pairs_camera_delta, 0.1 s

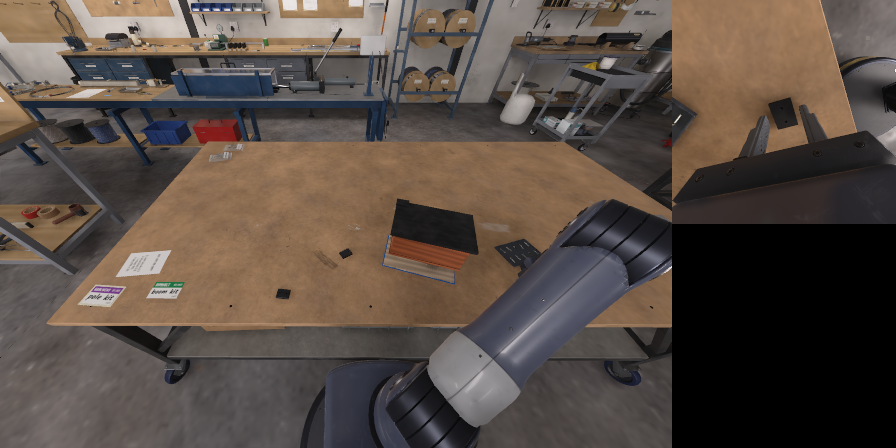R 595 224 725, 0 70 71, -19 70 -69, 45. Base. Head 0 45. Camera 698, 0 -70 -71

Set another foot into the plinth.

position x=+0 y=+6 z=+6 rotation rx=+0.1 ry=+0.1 rz=+0.0 | base forward=+0 left=+0 turn_left=+0.0
